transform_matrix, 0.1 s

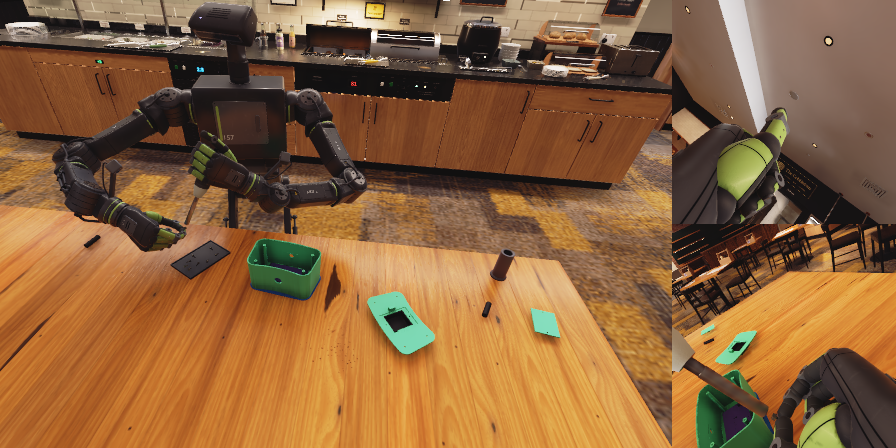R 518 -111 207, -37 77 -52, 91 42 -2, 0, tips 17 39 106, 19 51 108, 6 45 63, -10 43 56, -22 42 51. L 438 -68 401, -55 -76 35, -79 32 -53, 0, tips 54 -100 78, 22 -41 76, 5 -36 73, -11 -33 72, -28 -43 77. Base. Camera 1233 146 748, -80 13 -59, 12 99 5
right matrix: -0.198 0.908 -0.369 0.518 0.479 0.418 0.772 -0.111 0.855 -0.025 -0.518 0.207; gripper: 0.000; thumb: 0.017 0.039 0.106; index: 0.019 0.051 0.108; middle: 0.006 0.045 0.063; ring: -0.010 0.043 0.056; little: -0.022 0.042 0.051
left matrix: -0.286 -0.785 -0.549 0.438 0.567 0.323 -0.758 -0.068 0.773 -0.528 0.353 0.401; gripper: 0.000; thumb: 0.054 -0.100 0.078; index: 0.022 -0.041 0.076; middle: 0.005 -0.036 0.073; ring: -0.011 -0.033 0.072; little: -0.028 -0.043 0.077
base: 0.000 0.000 0.000

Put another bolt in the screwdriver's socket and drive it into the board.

right matrix: -0.124 0.938 -0.324 0.517 0.477 0.342 0.810 -0.108 0.870 -0.054 -0.489 0.213; thumb: 0.019 0.049 0.101; index: 0.021 0.042 0.102; little: -0.021 0.041 0.051
left matrix: -0.290 -0.783 -0.551 0.437 0.566 0.324 -0.758 -0.068 0.772 -0.532 0.349 0.402; thumb: 0.055 -0.100 0.078; index: 0.022 -0.042 0.073; middle: 0.005 -0.038 0.069; ring: -0.011 -0.034 0.069; little: -0.028 -0.043 0.075
